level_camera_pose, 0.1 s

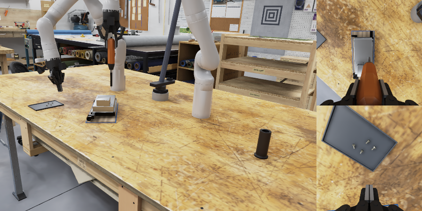R -496 344 1299, 22 97 -11, 16 8 98, 0. L -217 105 1248, -1 100 0, 99 1 11, 32. Camera 1203, 1 31 95, 100 -5 0
R376586575522597489516508598000 L446526562499600500599501511032

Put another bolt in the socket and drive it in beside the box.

R374587573514599492532503595000 L450528550500600500599500511000
